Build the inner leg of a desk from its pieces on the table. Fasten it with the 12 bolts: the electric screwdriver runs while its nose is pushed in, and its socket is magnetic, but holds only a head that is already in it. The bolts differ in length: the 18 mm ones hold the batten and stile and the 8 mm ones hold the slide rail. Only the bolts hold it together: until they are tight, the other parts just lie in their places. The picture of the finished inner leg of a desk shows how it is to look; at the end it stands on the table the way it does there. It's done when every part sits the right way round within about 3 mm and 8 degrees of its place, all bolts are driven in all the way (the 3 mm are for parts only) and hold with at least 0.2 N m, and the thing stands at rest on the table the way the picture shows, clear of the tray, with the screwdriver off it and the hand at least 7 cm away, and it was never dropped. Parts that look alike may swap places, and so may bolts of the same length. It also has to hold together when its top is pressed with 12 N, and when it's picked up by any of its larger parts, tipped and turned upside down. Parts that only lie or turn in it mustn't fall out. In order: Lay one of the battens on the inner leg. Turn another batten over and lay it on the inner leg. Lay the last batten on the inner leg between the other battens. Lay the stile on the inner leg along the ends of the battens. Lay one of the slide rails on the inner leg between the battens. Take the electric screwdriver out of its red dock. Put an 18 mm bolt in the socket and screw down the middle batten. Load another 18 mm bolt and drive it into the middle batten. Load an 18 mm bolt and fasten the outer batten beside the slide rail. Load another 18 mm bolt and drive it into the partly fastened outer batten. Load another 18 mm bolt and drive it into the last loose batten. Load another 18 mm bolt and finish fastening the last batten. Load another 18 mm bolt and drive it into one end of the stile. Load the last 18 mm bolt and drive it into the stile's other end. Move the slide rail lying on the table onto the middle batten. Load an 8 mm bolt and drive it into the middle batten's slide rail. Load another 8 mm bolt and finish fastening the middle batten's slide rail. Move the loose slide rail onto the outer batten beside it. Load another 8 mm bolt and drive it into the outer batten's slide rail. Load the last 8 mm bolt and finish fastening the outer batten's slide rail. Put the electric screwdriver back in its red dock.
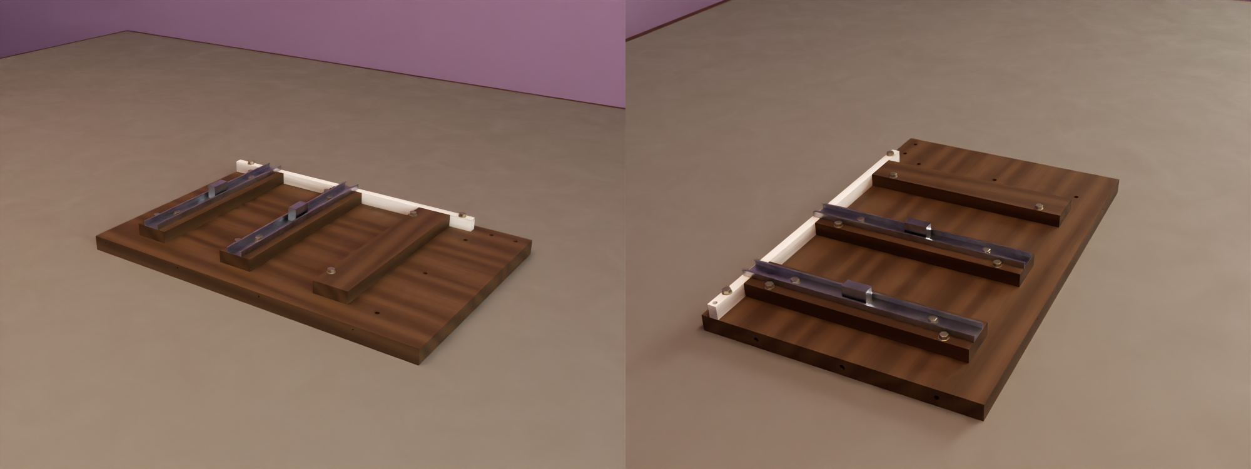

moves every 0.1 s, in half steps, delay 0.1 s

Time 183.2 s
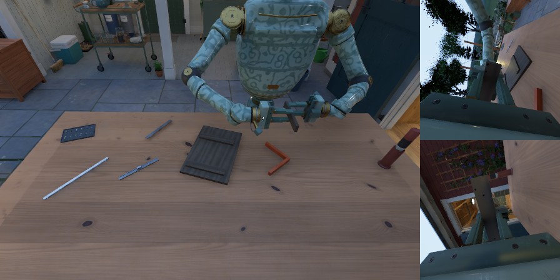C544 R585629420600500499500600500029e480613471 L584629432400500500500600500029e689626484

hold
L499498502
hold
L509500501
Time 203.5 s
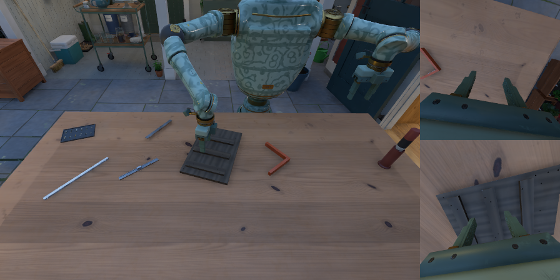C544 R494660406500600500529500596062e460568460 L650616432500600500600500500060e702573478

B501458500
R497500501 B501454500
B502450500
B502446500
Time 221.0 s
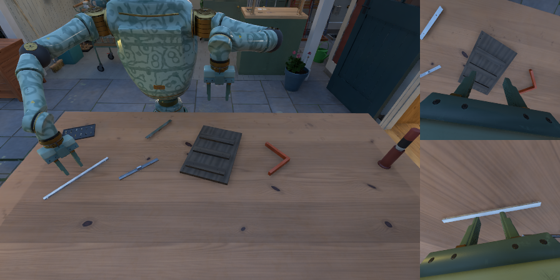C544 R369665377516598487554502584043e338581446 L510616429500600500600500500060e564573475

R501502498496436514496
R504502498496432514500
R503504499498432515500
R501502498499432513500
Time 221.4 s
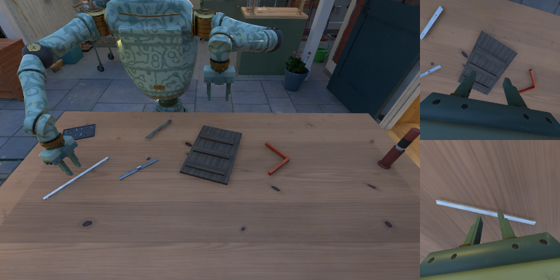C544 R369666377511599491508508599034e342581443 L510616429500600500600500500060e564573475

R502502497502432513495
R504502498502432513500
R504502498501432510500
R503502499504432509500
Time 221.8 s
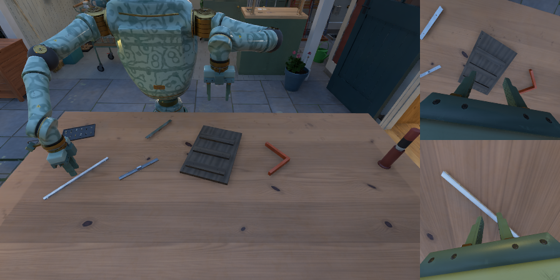C544 R370667376505600496458506590029e348582441 L510616429500600500600500500060e564573475

R503502499504438509496
R501502498503450507500
R499500497502468504500
R500500500501486503500
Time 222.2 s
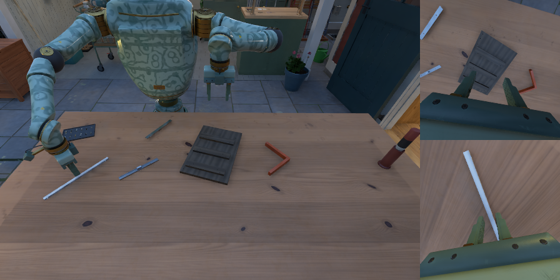C544 R370668376501600500424501565025e354583440 L510616429500600500600500500060e564573475

hold
hold
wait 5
R500500500
R500508500
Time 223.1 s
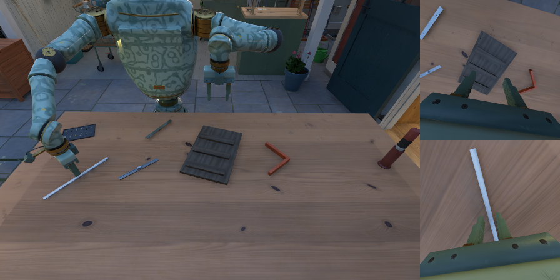C544 R370668376500600500422500563025e354583440 L510616429500600500600500500060e564573475

R499518502
R499526502
R500526500
R500520500
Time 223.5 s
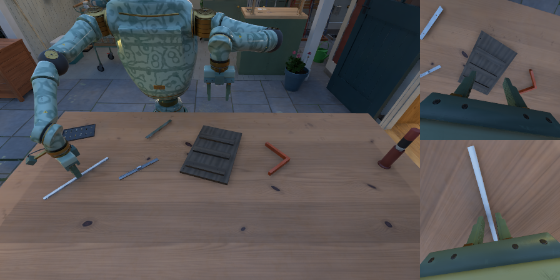C544 R370672376500600500422500563025e357587440 L510616429500600500600500500060e564573475

R501508498498500499475
R500502500
R499500502
hold
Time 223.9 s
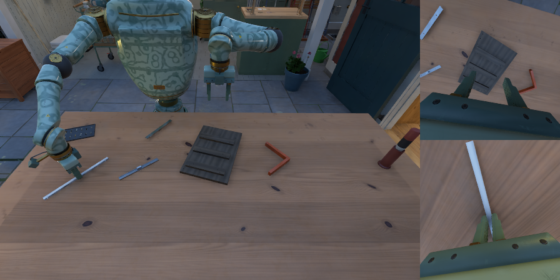C544 R370674376500600500422501563010e357588440 L510616429500600500600500500060e564573475

hold
hold
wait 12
L494498501499500502503
R500496500 L483498501500500507500
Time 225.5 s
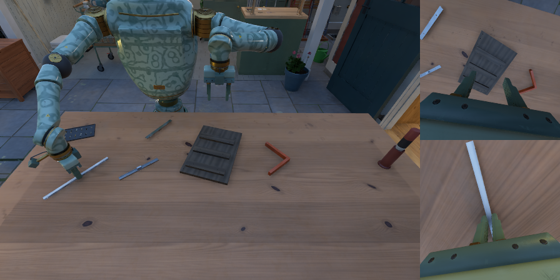C544 R370674376500600500422500563010e357588440 L509616429499600499600501500063e564573475

R500486500 L464498501501500514489
R499470502 L438498502500500523500
R499452502500498500500 L417494501500500531492
R502436504501492498500 L406490501500500538500
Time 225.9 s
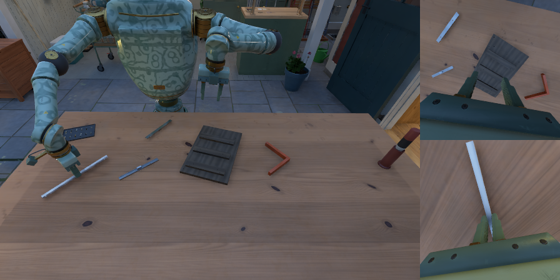C544 R370668376500600499422501563010e353583440 L497615429484599500599516500044e562576472

R512432507500480496500 L398492501499500539494
R524446515501462491500 L398492501499500539500
R531464519499448490500 L399492504499500539494
R536478522496440488500 L402492503499502539500
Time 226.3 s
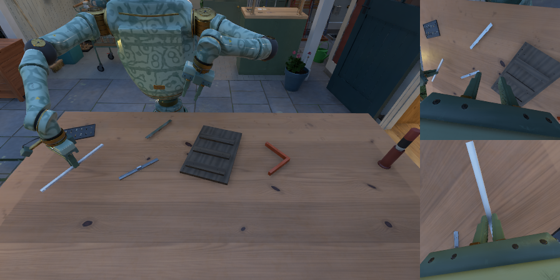C544 R374657378505600499409505540010e347574441 L475614429457590500590543500032e558582467

R539482524495438485500 L406494503500502538493
R539482524495436485500 L408498504499500537500e473554486
R539482524492436486500e484486507 L410504506498498534500
R539482524490436487500 L418516504500500526500
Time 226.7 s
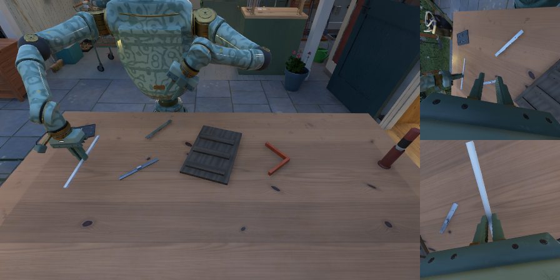C544 R382653383516599500401516493010e342572443 L455614430435576501576565500025e552592464

R537480523490438487500 L433524501499500516500
R536482525488438485500 L455526501
R539482524485436486500 L474520500498500503503
R541480525482434487500 L488510500499500502500
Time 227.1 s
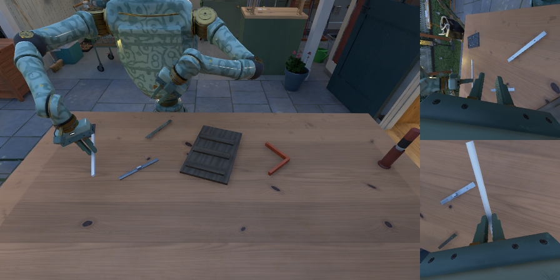C544 R390649388525597500418521447010e339570444 L445619430429571501571571500025e546599461

R541480525482436487500 L497502501
R537480523481438486500 L500498500500500500495
R537482523481440486500
R539482524478440486500
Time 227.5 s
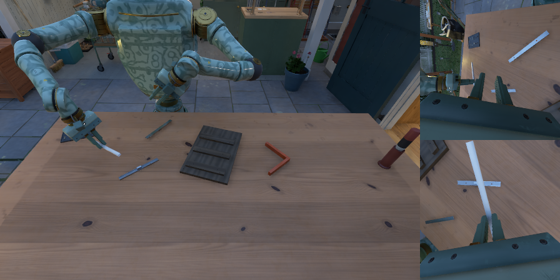C544 R399645393535594500454517413010e336571446 L444619430429571501571571500023e546599461

R539482524475438487500
R539480524473438486500
R541480525472440485500
R539482524472444485500
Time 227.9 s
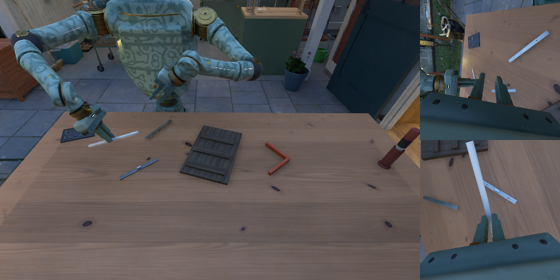C544 R408641398544590500500500400010e334571447 L444619430429571501571571500023e546599461

R537482523471444487500
R539480524468444487500
R541480525466444486500
R536482525468446487500 L501500503
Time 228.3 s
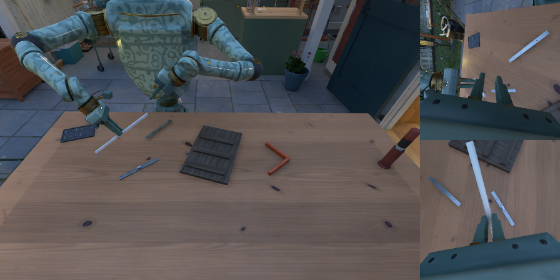C544 R417637402553585499539475412010e333573448 L444619430429571501571571500023e546599461

R536482525466448486500
R536482525463446487500
R538480526459446487500
R538480526457446485500e500504500
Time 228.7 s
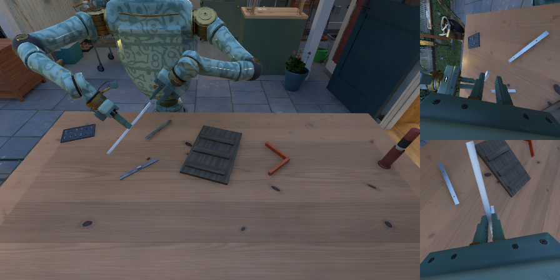C544 R425633407561579499566449444010e333575448 L445619430429571501571571500023e546599461

R537480523459450487500
R536480522461454488500
R532482520465460488500
R524486515473470490500
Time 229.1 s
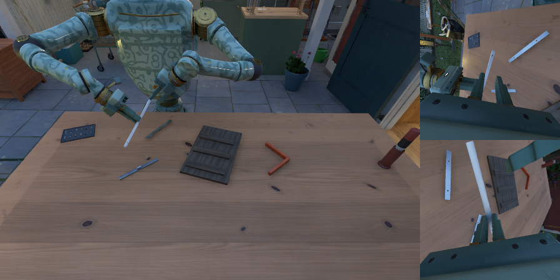C544 R433629412568573499572432487010e333576448 L445619430429571501571571500023e546599461

R517490510481480493500
hold
R501498503498498499500
hold
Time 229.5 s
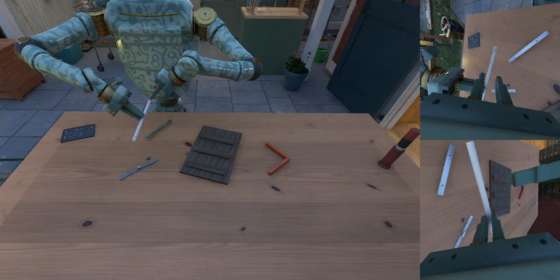C544 R435628413571571499571429499010e333577448 L445619430429571501571571500023e546599461

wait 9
L500500500
L491506499
L480516502
L471526501
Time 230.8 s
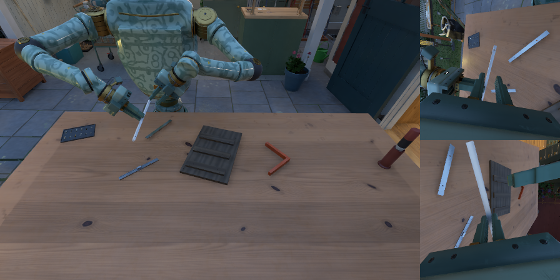C544 R435628413571571499571429499010e333577448 L443620430429571501571571500023e544600460

L467532501
L468530502499500502500
L475524503
L483516504
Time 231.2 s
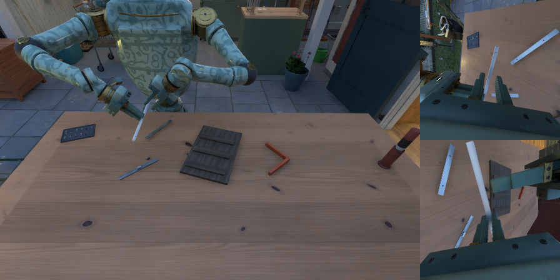C544 R435628413571571499571429499010e333577448 L437627430429570501570571500023e539605459

L492508502
L497504501
hold
hold
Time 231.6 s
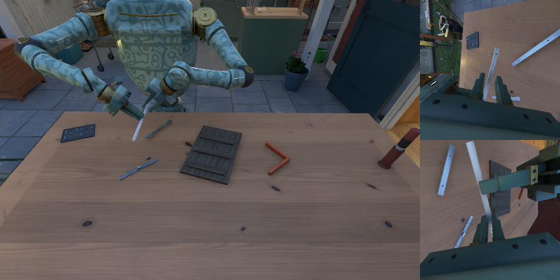C544 R435628413571571499571429499010e333577448 L435629430429570501570571499023e538606459

L500498500500500500477
hold
hold
hold
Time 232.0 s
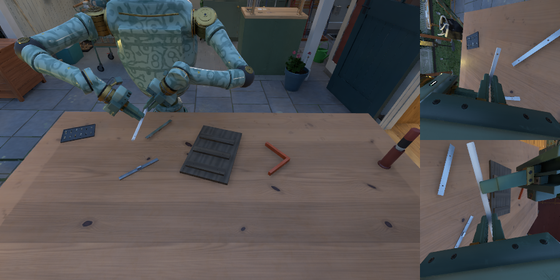C544 R435628413571571500571429499010e333578448 L435629430429570501570571499006e538606459

hold
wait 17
R500500500499500502526
hold
hold
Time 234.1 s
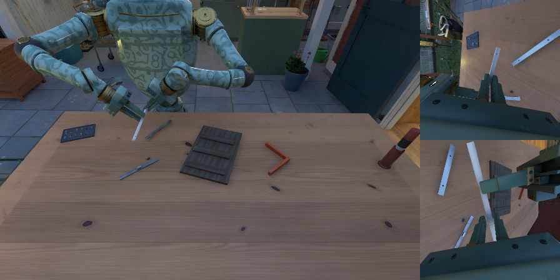C544 R435628413570571500571430499036e333577448 L435629430429570501570571500005e538606459

hold
R499498502 L499498502
R490488501
R479476499
R461464499
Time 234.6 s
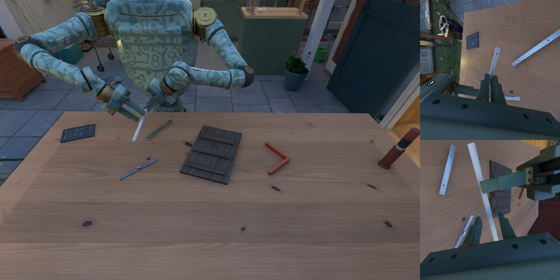C544 R433626413570571499571430499036e332576449 L435629430429570501570571500005e538606459

R446454500502502501505
R431454505512512507500
R423464514521524515500 L502500501498500499500
R421480517529534522500 L511506502499502494500
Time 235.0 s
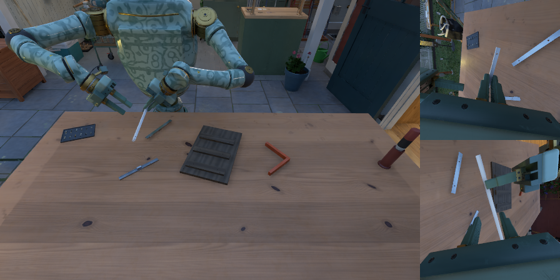C544 R418617414566575499574434487041e322570456 L435629430429570501570571499005e538606459

R422494520534540525504 L523514500497502489500
R422500520534546528500 L543526498495504481500
R417502520532550532504e478462529 L564540499493508472500
R414502522531554533500 L578548499493512465500e524482510
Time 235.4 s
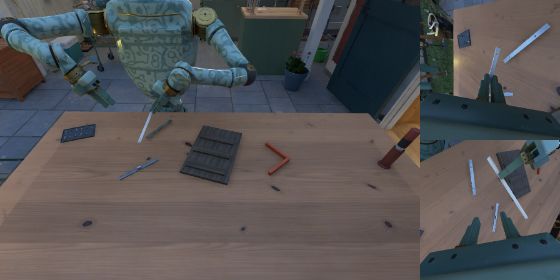C544 R401617418550587499574457448049e316562463 L444634430439579500579561494005e542603460

R413500524528556531503 L586552497493512463500
R414502522523556531500 L590556494494512461500
R416500521521556531504 L595554495493512458500
R417498524518558532500 L595552498494514456500
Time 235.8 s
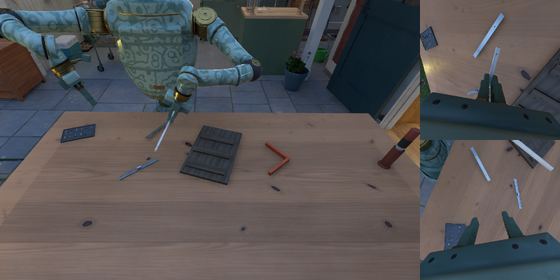C544 R382617423529596499552484416056e311558470 L463646428464593500592536484005e547599463

R416498526514560530503e483480532 L591548497496514460500
R418498522510558530500 L586546497498512461500
R424498521508554529500 L581542498499512464500
R440500517506542525500 L565532498499510471500e506504501
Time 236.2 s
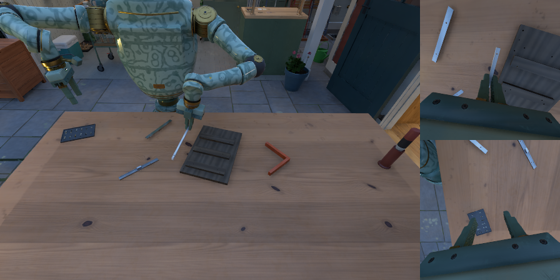C544 R365616428508600500514499401059e307555477 L482656428491600500596509474005e549597464

R459500510503530518500 L544520497498506480500
R478500505501518510500 L522512499
R491498504500506504504 L507502500
hold
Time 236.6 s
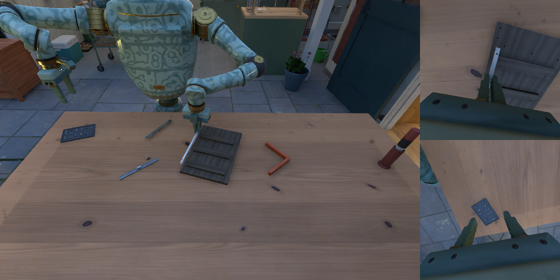C544 R359616430500600500499500400062e306555478 L488659427500600500596500471005e550597465

R500500500500500500497
hold
hold
hold
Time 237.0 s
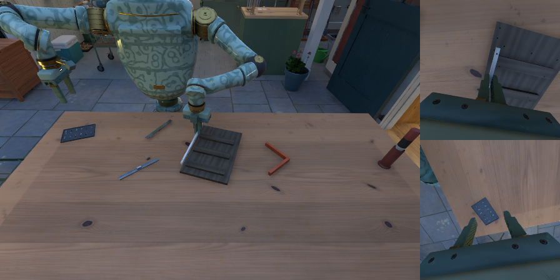C544 R359616430500600500499500400059e306555478 L488659427500600500596500471005e550597465

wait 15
L499502502
L497512501
L497524501
L496534502
L499536502
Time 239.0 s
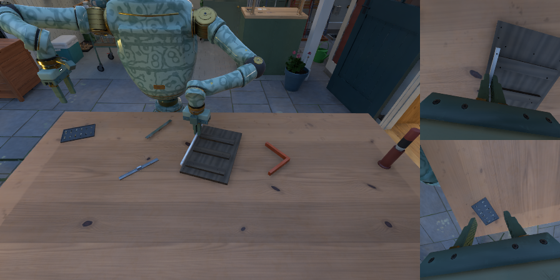C544 R359616430500600500499500400059e306555478 L488663427500600500596500471005e549600465

L500530500501500498500
L500520500
L500512500
L501508503
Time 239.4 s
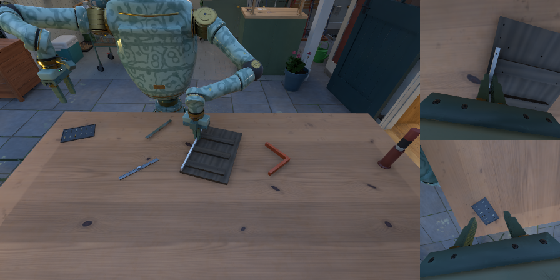C544 R359616430500600500499500400059e306555478 L488669427501600500596500471005e547602465

hold
hold
L500498500
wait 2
L500500500
hold
L501502498
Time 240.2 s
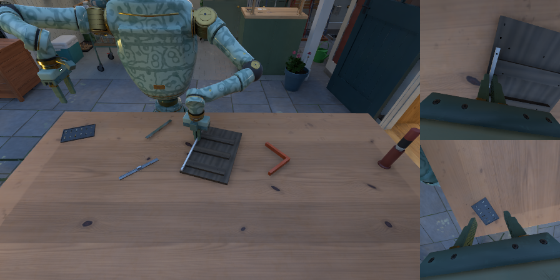C544 R359616430500600500499500400059e306555478 L488670427500600500596500471005e547603465

L501504498
L502504501
L501502503
L501502503500500500500
